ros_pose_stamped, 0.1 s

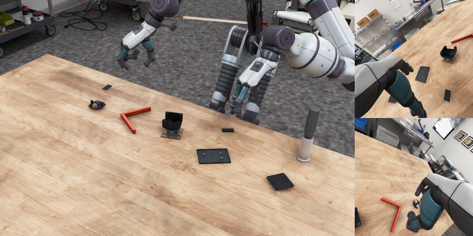R 663 -165 998, -8 -6 -100, 78 -63 -3, 35, tips 23 20 140, 23 96 142, 9 54 93. L 577 253 934, 0 0 -100, -98 18 0, 119, tips 21 14 152, 30 -130 154, 6 -130 154. Base. Camera 1772 676 1699, -71 -42 -56, -52 85 3
right_pose: {position: {x: 0.6631, y: -0.1653, z: 0.9975}, orientation: {x: 0.901, y: 0.432, z: -0.048, w: 0.008}}
right_gripper: {position: 0.0345}
right_thumb: {thumb_x: 0.0234, thumb_y: 0.0202, thumb_z: 0.1402}
right_index: {index_x: 0.0233, index_y: 0.0963, index_z: 0.1415}
right_middle: {middle_x: 0.0086, middle_y: 0.0539, middle_z: 0.0927}
left_pose: {position: {x: 0.5766, y: 0.2528, z: 0.9342}, orientation: {x: 0.642, y: -0.767, z: 0.001, w: 0.002}}
left_gripper: {position: 0.1190}
left_thumb: {thumb_x: 0.0214, thumb_y: 0.0135, thumb_z: 0.1519}
left_index: {index_x: 0.0299, index_y: -0.1296, index_z: 0.1536}
left_middle: {middle_x: 0.0058, middle_y: -0.1302, middle_z: 0.1545}
base: {forward: 0.0000, left: 0.0000, turn_left: 0.000}

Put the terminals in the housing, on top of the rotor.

right_pose: {position: {x: 0.6683, y: -0.2096, z: 1.0028}, orientation: {x: 0.863, y: 0.504, z: -0.038, w: 0.005}}
right_gripper: {position: 0.0342}
right_thumb: {thumb_x: 0.0236, thumb_y: 0.0201, thumb_z: 0.1402}
right_index: {index_x: 0.0231, index_y: 0.0959, index_z: 0.1415}
right_middle: {middle_x: 0.0086, middle_y: 0.0540, middle_z: 0.0928}
left_pose: {position: {x: 0.5771, y: 0.2525, z: 0.9346}, orientation: {x: 0.642, y: -0.767, z: 0.000, w: 0.002}}
left_middle: {middle_x: 0.0058, middle_y: -0.1301, middle_z: 0.1545}
base: {forward: 0.0001, left: 0.0001, turn_left: 0.000}
